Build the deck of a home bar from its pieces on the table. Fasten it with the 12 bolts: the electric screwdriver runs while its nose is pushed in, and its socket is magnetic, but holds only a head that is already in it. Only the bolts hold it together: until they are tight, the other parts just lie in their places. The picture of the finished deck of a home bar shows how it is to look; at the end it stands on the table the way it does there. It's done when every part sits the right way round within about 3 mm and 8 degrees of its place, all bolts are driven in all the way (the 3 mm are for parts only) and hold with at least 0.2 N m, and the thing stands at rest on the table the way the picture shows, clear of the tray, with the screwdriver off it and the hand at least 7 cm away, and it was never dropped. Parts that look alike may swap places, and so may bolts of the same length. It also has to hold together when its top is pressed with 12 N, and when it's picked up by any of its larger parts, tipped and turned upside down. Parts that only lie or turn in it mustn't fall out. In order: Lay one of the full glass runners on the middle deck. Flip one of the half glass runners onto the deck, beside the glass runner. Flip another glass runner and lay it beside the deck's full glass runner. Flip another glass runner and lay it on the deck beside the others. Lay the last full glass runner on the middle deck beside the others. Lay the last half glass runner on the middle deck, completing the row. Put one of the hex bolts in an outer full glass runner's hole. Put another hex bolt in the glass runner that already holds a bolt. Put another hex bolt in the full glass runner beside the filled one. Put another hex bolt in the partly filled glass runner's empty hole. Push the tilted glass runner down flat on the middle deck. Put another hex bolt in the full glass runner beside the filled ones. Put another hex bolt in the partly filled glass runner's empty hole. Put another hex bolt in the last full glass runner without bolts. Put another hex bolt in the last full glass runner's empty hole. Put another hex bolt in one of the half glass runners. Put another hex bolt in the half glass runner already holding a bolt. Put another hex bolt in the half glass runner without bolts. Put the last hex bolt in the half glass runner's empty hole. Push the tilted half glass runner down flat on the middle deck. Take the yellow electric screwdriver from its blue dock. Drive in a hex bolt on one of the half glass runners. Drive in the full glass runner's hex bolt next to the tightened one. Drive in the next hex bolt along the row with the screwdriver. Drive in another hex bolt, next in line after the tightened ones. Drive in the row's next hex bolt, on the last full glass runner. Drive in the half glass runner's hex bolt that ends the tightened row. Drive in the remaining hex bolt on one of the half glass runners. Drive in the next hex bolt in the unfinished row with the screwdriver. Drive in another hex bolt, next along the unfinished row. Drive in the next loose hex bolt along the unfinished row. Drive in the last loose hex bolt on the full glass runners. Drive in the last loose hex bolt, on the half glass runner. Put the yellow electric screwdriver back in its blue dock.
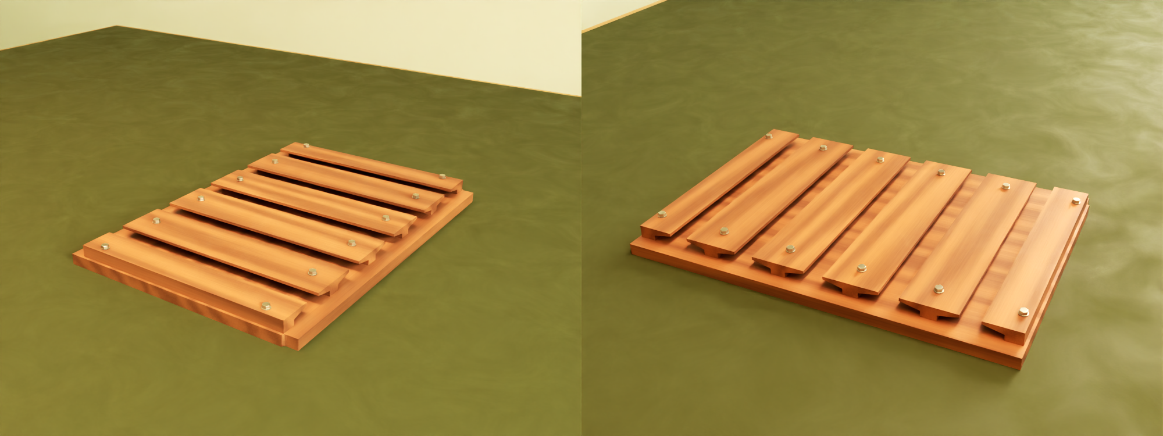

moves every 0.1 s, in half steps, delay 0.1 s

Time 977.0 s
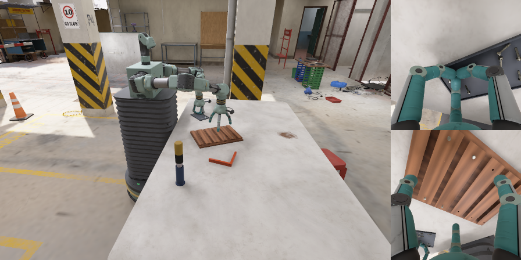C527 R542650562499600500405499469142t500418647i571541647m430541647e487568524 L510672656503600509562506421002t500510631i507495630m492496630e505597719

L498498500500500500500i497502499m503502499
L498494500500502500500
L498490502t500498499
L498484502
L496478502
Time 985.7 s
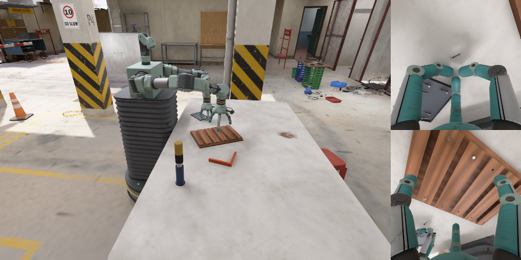C527 R542650562499600500405499469142t500418647i571541647m430541647e487568524 L524669618502599486513486402012t500514632i512493633m488493633e513598695

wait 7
L504498494500504500500
L517500485500510500500
L529502473500516500500
L539504467500518500500
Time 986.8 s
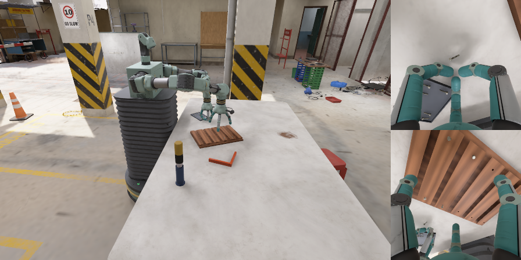C527 R542650562499600500405499469142t500418647i571541647m430541647e487568524 L525670618501599486511486402012t500514632i512493633m488493633e514598694

L535506471500516498500
L523510481
L510512492498506498500
L502514498
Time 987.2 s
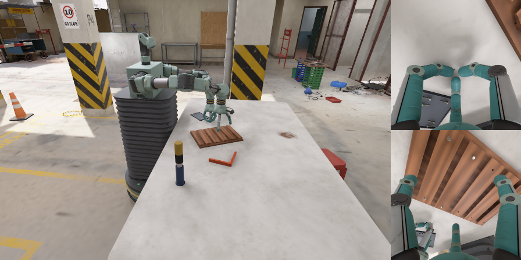C527 R542650562499600500405499469142t500418647i571541647m430541647e487568524 L531671613500599486502486401012t500514632i512493633m488493633e515598688

hold
L498506502500500500500
hold
Li499500500
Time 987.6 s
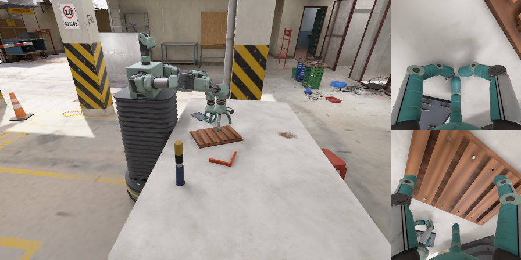C527 R542650562499600500405499469142t500418647i571541647m430541647e487568524 L531673613501599486502486401011t500514632i512494632m488493632e514599688

L498502500t500499499i498501499m502501499
L498502500500498500500t500497498i495502497m504502497
Lt500496498i494503497m506503497
L498502502500500500500t500496498i495503497m505503497
Lm503502499
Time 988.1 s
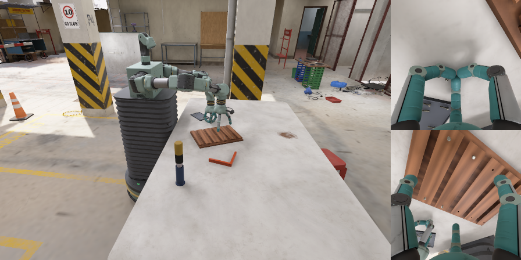C527 R542650562499600500405499469142t500418647i571541647m430541647e487568524 L531673613501599486502486401003t500511630i507496630m492496630e514599688

L498498502500498500500t500500501i499500500m501500500
Lt500499501
Lm502500500
Li498500500
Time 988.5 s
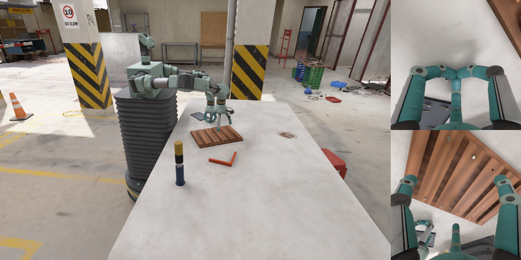C527 R542650562499600500405499469142t500418647i571541647m430541647e487568524 L531673613501599486503486401002t500510631i507497630m492496630e514599688

Lt500499500
Lm502501500
Lt500499499i498501499
Lt500498499i497501499m503501499
hold
L498500500
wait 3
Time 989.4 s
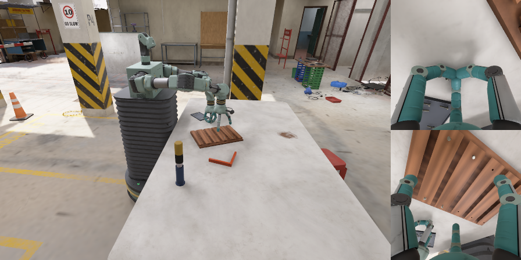C527 R542650562499600500405499469142t500418647i571541647m430541647e487568524 L531673613501599486503486401000t500509631i507497631m493496631e514599688

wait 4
L498498500
L498496500
L498486500
Rt500502500i499499500m501499500 L498474502
R498496504502502500500t500503501i497498501m503498501 L500456500500492504500
R496494508504506500500t500507502i492495503m508495503 L502446500502482510500
R495490514506512500500t500509503i489493504m511494504 L504442496503462520500
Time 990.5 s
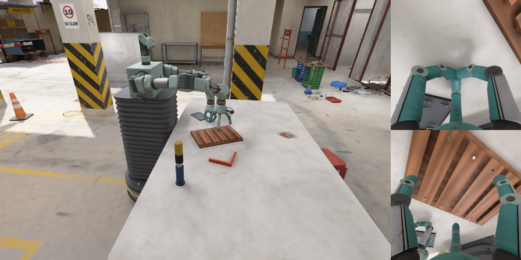C527 R542650562499600500405499469142t500420647i569540647m431540647e487568524 L531671613500599486504486401000t500509631i507497631m493496631e515598688

R493486520510520502500i490494503 L506446492507444530500
R493482528514528503500m506496501 L508454488508422542500
R493478536518534503500t500502500i497498500m504498500 L513466486510406550500
R492476540520538503500t500502500i498499500 L513476486512396556500
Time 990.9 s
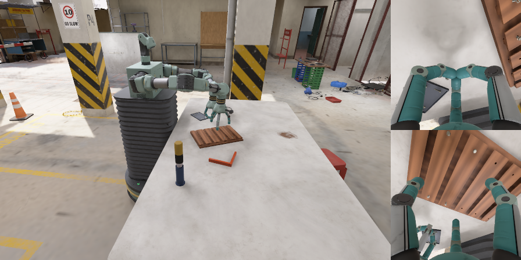C527 R542649565499600505403500477122t500428650i559534651m441534651e487569523 L532663612490599488529491405000t500509631i507497631m493496631e515594686

R490474542522540505500t500503499i497499499m502499499e498504494 L510484488514392561500
R488474542522542505500t500504499i497498499m503498499 L511486486514390561500e493536468
R488472544522542505500t500504499i496498499m504498499 L510486488514388561500
R488472546522542505500t500505499i496498499m504497499 L510488488514388561500
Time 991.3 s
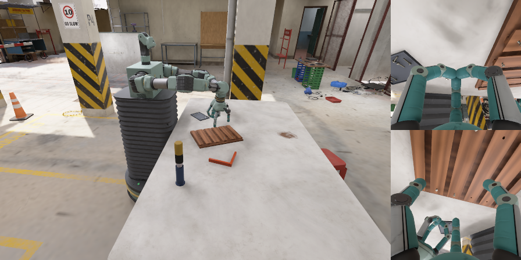C527 R541645571499599515400499497113t500432649i555532650m445532650e486569522 L534660610469593482575513435000t500509631i507497631m493496631e515597680

R490472546522544505500t500505499i495498499m504497499 L510488490512388560500
R490466552526550505500t500506499i495497499m505497499 L510488490512388560500
R488462558530558505500t500506500i495497499m505497499 L508488490512388560500
R483454573536572505500t500506499i495497498m506497498 L508488490514388561500
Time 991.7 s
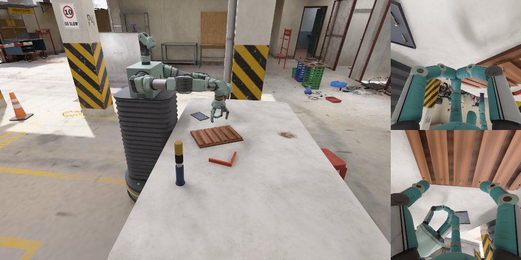C527 R540642578501596526402496520100t500439648i549529649m451528649e485570519 L535658607456583465590543487000t500509631i507497631m493496631e514603680

R479450587542584508500t500508499i493496498m507496498 L506486490514388561500
R478454597546588510500t500510499i492495498m509495498 L506486492512396558500
R482464599544584510500t500511499i491494498m509495498 L504486492510404552500
R489482590538568507500t500511498i490494498m510495498 L504488496508422542500
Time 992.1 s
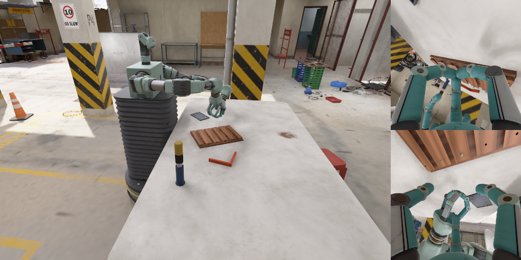C527 R538634592514589544421484559078t500450647i540523647m460523647e482573514 L537656605459571442559569542000t500509631i507497631m493496631e510613689

R497502576528548505500t500512498i489494498m511494498 L504492496507442532500e479538523
R500514554518530503500t500511498i490494498m510494498 L502494498503462520500
R503520536t500508498i493496498m507496498
R503516520
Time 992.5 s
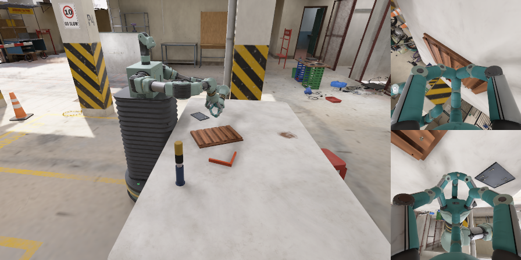C527 R538634602524583550438473574053t500463645i529517645m471517644e483577516 L538655604466566434533575558000t500509631i507497631m493496631e508618693

Ri498499499
R500504504t500501499i499500499m501499499
hold
Rt500500499i500500499m500500499
